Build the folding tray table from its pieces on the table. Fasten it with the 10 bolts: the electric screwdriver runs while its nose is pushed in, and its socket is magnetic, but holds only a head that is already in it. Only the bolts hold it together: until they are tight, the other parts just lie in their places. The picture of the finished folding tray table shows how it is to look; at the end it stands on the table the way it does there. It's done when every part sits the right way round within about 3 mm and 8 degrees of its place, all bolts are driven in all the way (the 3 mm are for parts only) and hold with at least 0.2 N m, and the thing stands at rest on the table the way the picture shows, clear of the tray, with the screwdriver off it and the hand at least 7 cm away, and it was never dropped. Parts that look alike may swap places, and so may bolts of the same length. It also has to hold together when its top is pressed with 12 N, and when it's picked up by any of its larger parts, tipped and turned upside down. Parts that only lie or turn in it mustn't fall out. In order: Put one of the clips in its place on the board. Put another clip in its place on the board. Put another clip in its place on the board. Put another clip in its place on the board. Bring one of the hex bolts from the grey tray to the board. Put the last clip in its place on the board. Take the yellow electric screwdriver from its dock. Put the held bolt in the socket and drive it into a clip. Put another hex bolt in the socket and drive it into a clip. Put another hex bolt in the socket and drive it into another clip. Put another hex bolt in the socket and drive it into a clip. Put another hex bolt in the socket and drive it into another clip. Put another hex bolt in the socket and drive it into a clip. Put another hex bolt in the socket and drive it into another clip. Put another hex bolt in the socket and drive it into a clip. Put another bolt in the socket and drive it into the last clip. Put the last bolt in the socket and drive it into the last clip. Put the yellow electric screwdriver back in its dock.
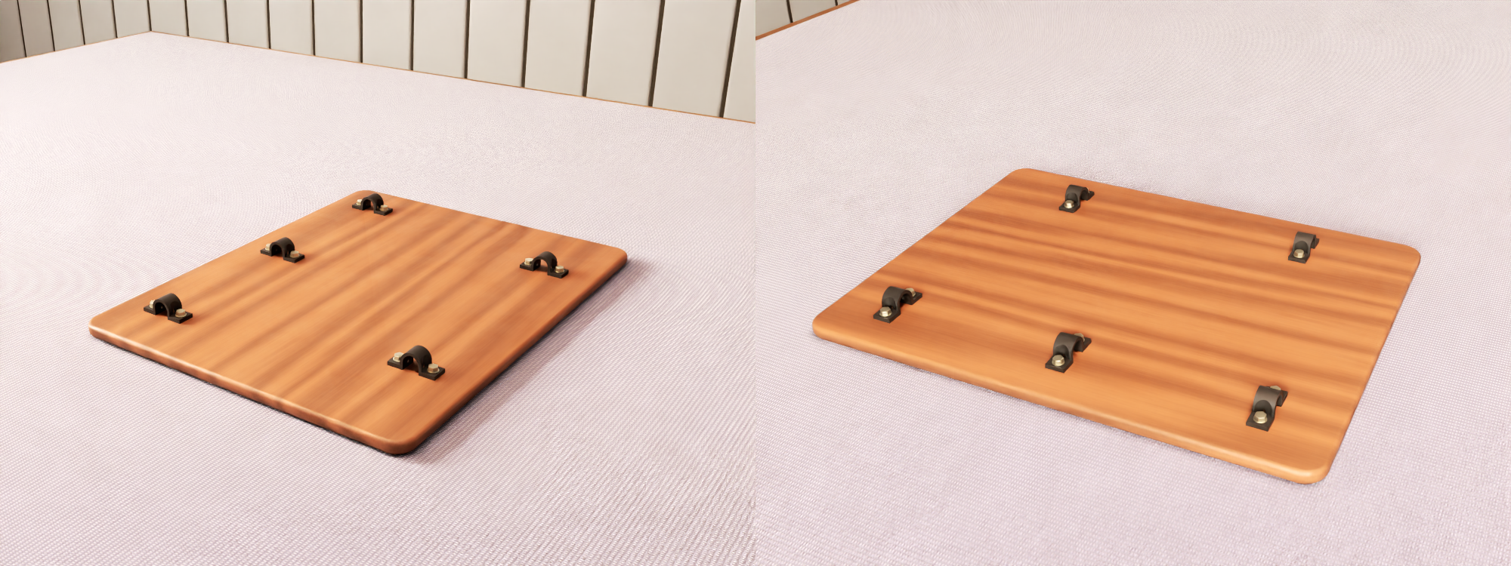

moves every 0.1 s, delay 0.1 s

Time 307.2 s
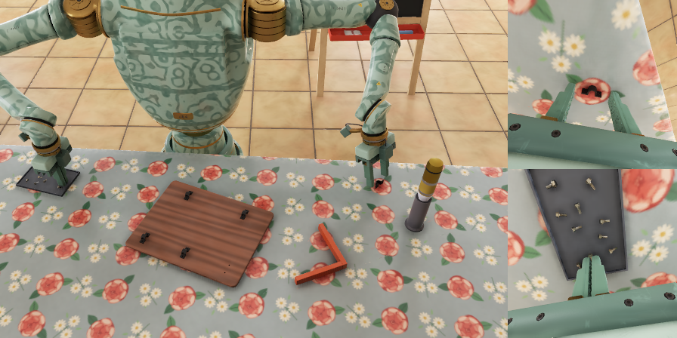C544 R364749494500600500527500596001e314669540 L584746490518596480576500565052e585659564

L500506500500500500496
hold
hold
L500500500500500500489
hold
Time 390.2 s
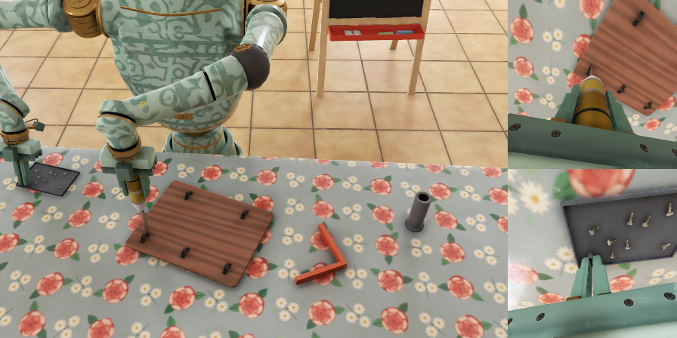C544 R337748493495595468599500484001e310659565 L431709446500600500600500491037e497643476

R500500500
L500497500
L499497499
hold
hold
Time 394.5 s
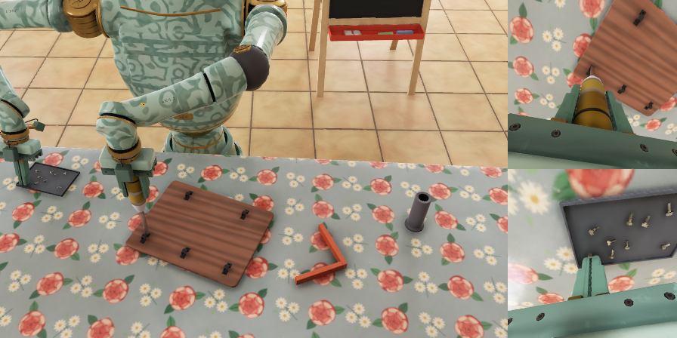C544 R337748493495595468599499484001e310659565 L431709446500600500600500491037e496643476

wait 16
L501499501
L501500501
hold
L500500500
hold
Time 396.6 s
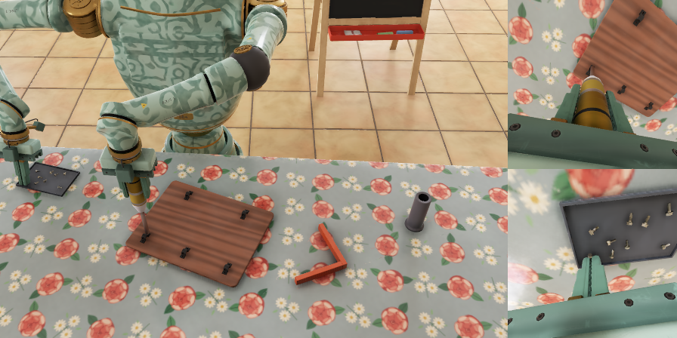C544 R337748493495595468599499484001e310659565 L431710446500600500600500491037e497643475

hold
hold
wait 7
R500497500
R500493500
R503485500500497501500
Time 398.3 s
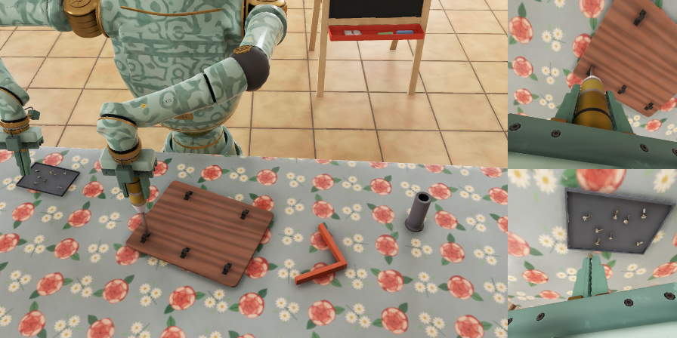C544 R343737492498595468599505511001e310658567 L431710446500600500600500491037e496643475

R531488495499459508500
R532491495498458508500
R532492495497458508500
R532493496496458508500
R532494495495458508500e502501479
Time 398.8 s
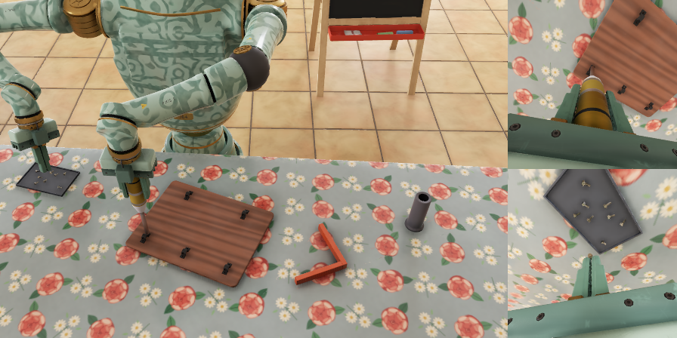C544 R360732489509594468562520576001e310659560 L431710446500600500600500491037e496643475

R533495495495458508500
R533495495494459508500
R533496495493459508500
R532496495491459508500e504502476
R532496495490459507500
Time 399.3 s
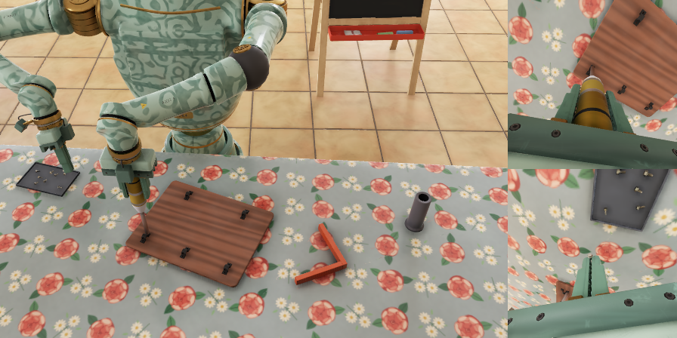C544 R377729486520593469488534593001e311661548 L431710446500600500600500491037e496643476

R533496495489459507500
R533497496489459508500
R533498496488460508500
R533499495487460507500
R533499495486460507500e512502474
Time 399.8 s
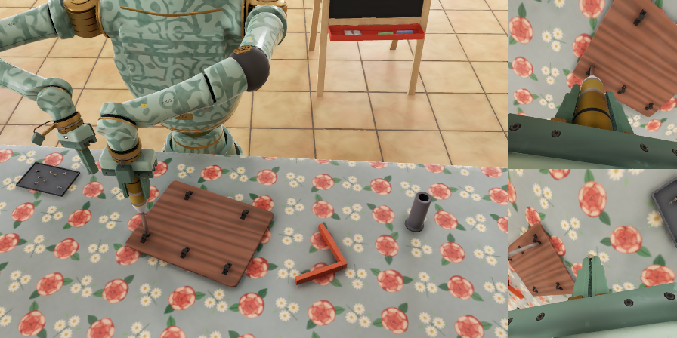C544 R395728483530590469424543549001e315663534 L431710446500600500600500491037e496643475

R533499496485461507500
R533499496484461507500
R533500496484461507500
R532500495483462507500
R532501495481462507500
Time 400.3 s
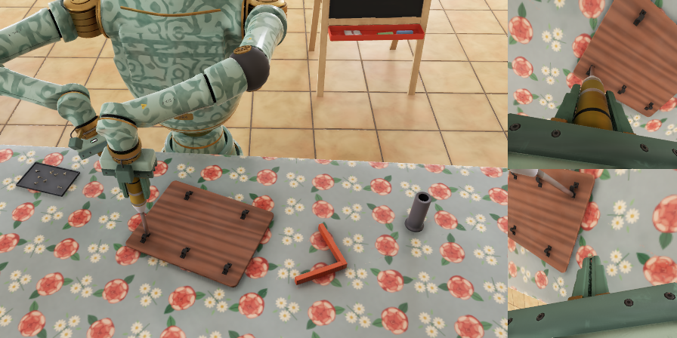C544 R413729480541586470410533473001e322665520 L431710446500600500600500491037e496644475

R532503496481463507500
R532504495481465506500
R532505495484471505500
R531506495487477504500
R530508495491485503500
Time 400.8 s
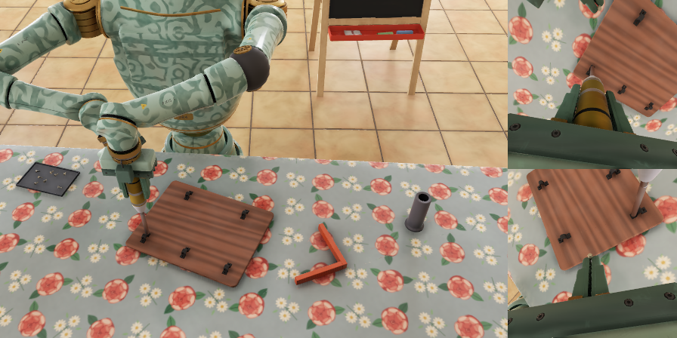C544 R430731477549582471442506419001e333667508 L431710446500600500600500491037e496644475

R528510495496493501500
R524514495499498500500
R520518496
R513520498
R507520499
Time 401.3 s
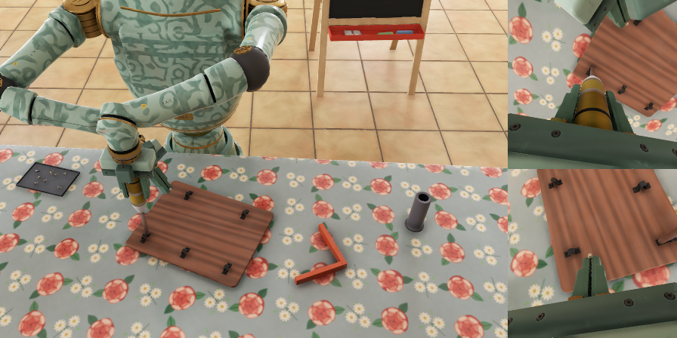C544 R442738474551581471451500413001e345673499 L431710446500600500600500491037e496644475

R503517500 L500499501
R500514501
R499509501
R499505500
R500503500
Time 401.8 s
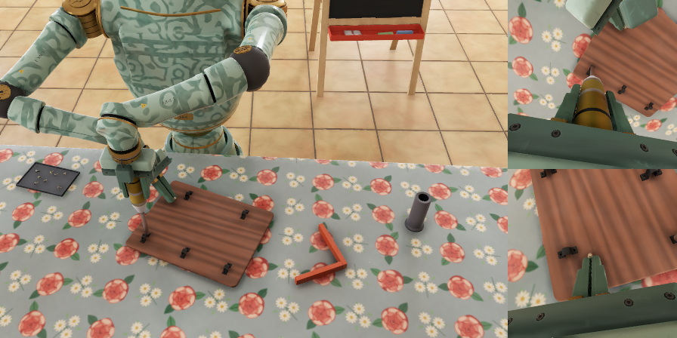C544 R444746474551581471450500413001e348679499 L431710446500600500600500491037e496643475

R500504500
hold
hold
R500504500500500501500
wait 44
L500500500
L500501500
L500503500
L500504501
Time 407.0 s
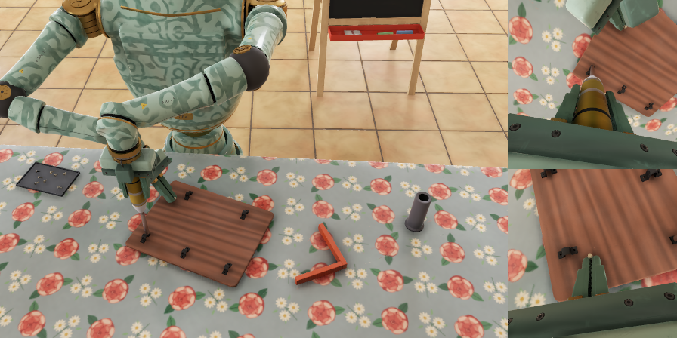C544 R444746474551581471451500413001e348679499 L431710446500600499600500491037e496644475

hold
L501503500501500500500
hold
hold
hold
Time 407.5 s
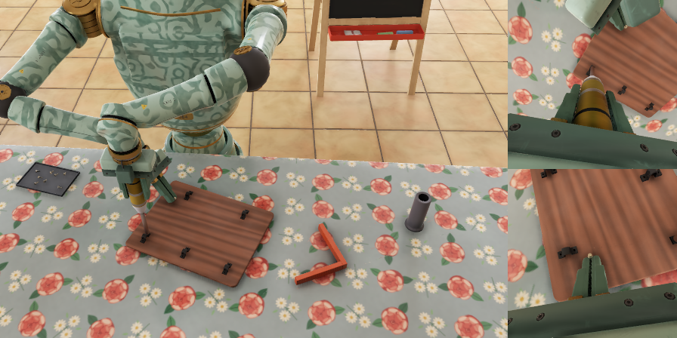C544 R444746474551581471451500413001e348679499 L431711446499600499600500491037e496644475

hold
hold
hold
hold
hold
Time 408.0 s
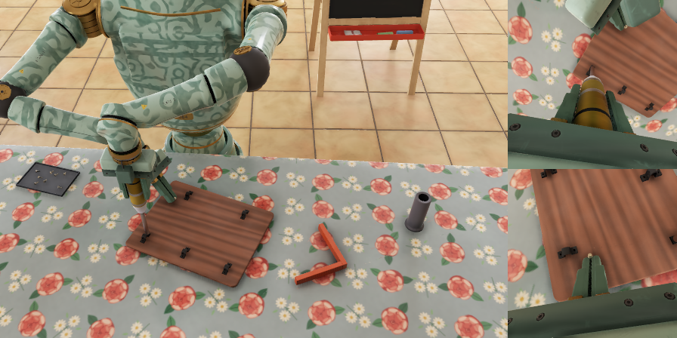C544 R444746474551581471451500413001e348680499 L431711446499600499600500491037e496644475

hold
hold
hold
hold
hold
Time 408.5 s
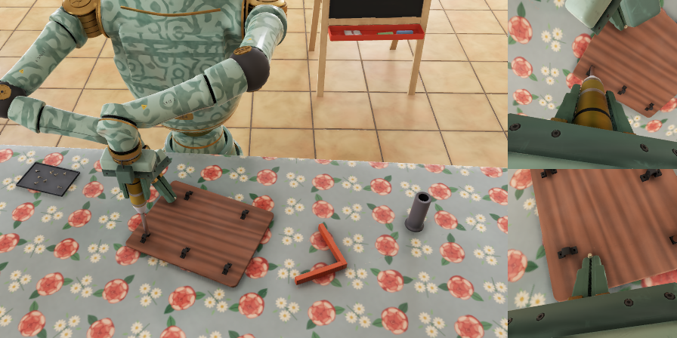C544 R444746474551581471451500413001e348680499 L431711446499600499600500491037e496644475

hold
hold
L500501501
L500500501
hold
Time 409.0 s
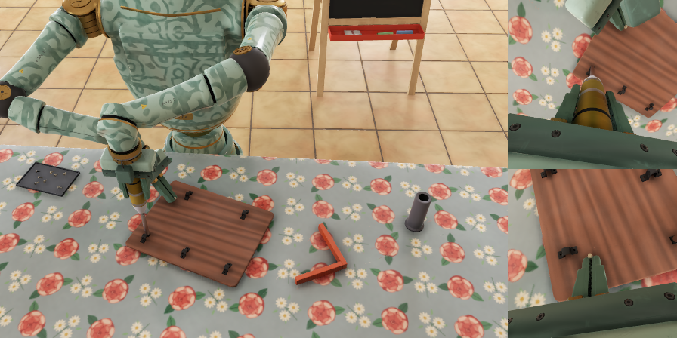C544 R444746474551581471451500413001e348680499 L431711446500600499600500491037e496644475

hold
hold
hold
hold
hold
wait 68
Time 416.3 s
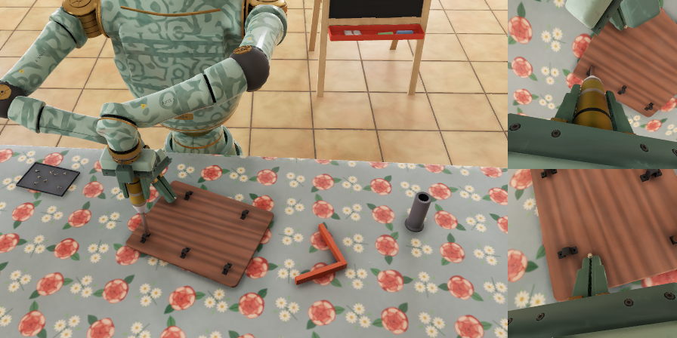C544 R444746474551581471451500413001e348680499 L431710446500600499600500491037e496644475

hold
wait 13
L500500500
hold
L500498500
L501495501
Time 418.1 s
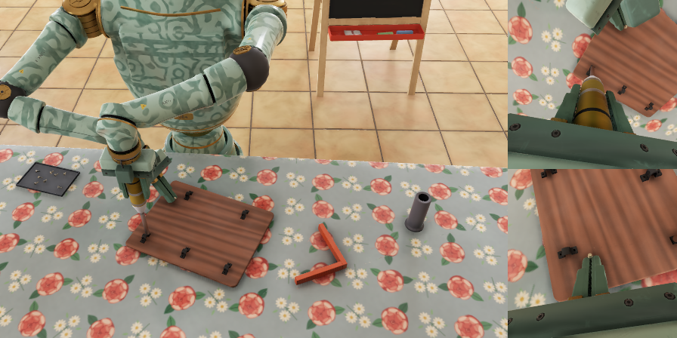C544 R444746474551581471451500413001e348680499 L431710446500600500600500491037e496644475

L501491500
L502486501
L504484502501500501500
L512483505503500505500
L522484510505500509500
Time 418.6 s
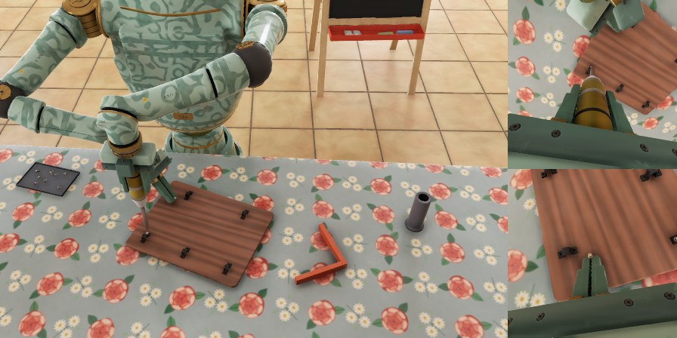C544 R444746474551581471451500413001e348680499 L432706446499600500600501491037e498641476

L532489514507499514500
L538494517510500517500
L541498519511500518500
L542500519511500518500e566520517
L539504519509500515500
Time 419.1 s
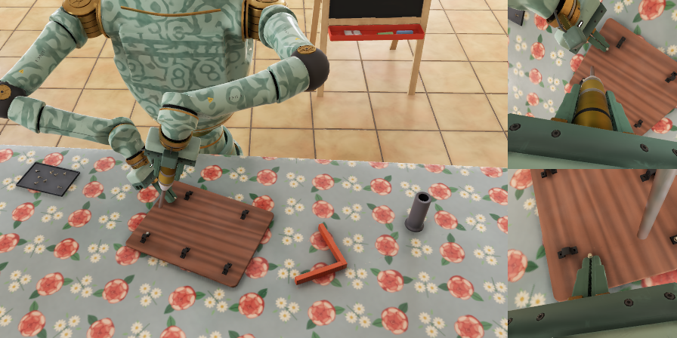C544 R444746474551581471451500413001e348679499 L450701455471594516595531494037e528645477

L533509519507500512500
L522515516505500507500
L511516511
L502513507501501501500
L498509504
